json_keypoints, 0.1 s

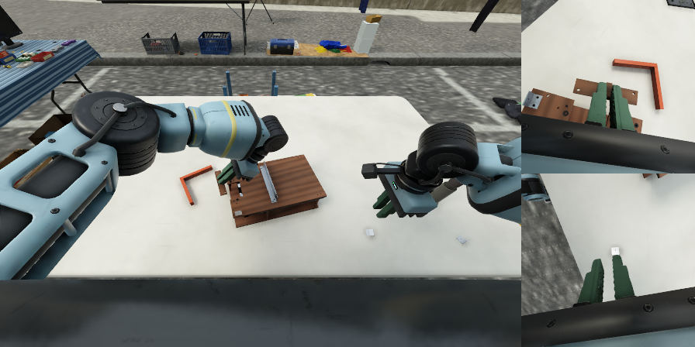R 378 -300 182, 0 -1 -100, 100 1 0, 14. L 501 117 145, -16 69 -71, 94 33 11, 7. Base. Camera 160 0 603, 62 0 -78, 0 -100 0
{"right": {"points": [377.7, -299.2, 301.5, 361.2, -300.3, 181.5, 394.9, -300.1, 181.6]}, "left": {"points": [520.2, 34.6, 230.1, 513.7, 121.8, 146.8, 488.6, 112.9, 143.8]}, "base": [0.0, 0.0, 0.000]}

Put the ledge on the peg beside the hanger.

{"right": {"points": [377.4, -299.7, 301.9, 361.0, -300.7, 181.9, 394.7, -300.5, 182.0]}, "left": {"points": [524.3, 5.8, 226.0, 513.3, 90.8, 141.5, 494.0, 85.5, 141.0]}}
